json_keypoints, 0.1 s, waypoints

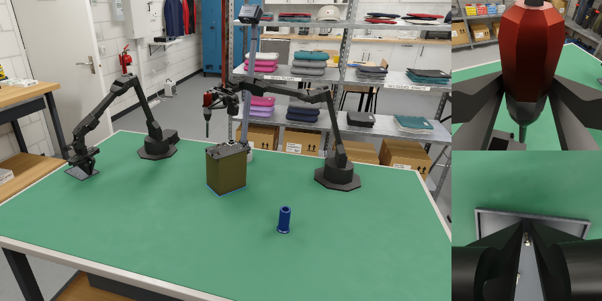R 382 -653 775, -2 1 -100, 99 -12 -2, 7. L 289 -81 1131, 82 -48 -32, -50 -87 3, 33. Camera 1341 318 1507, -85 -26 -45, -29 96 0
{"right": {"points": [384.8, -654.0, 895.2, 368.7, -651.5, 775.5, 395.4, -654.9, 774.9]}, "left": {"points": [191.3, -22.8, 1168.5, 276.2, -103.4, 1131.2, 302.5, -57.8, 1129.9]}}

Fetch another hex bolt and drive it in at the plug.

{"right": {"points": [386.3, -654.7, 895.6, 369.8, -652.0, 776.0, 395.8, -655.3, 775.2]}, "left": {"points": [191.0, -22.6, 1168.9, 278.3, -99.0, 1131.3, 299.8, -61.9, 1130.5]}}
